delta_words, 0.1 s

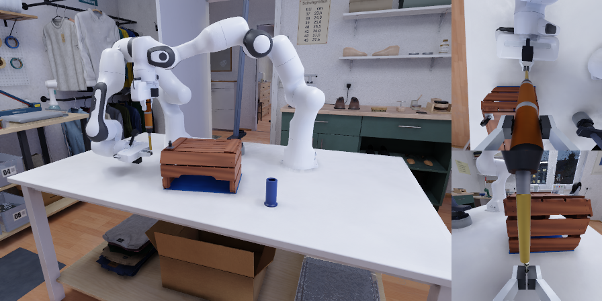R -359 373 1185, 97 8 -22, -22 0 -97, 2. L -348 156 1185, -2 100 0, 17 0 99, 31. Camera 468, 0 29 96, 100 1 0

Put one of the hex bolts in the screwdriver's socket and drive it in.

R right 0 open 1 L up 3 near 1 close 31
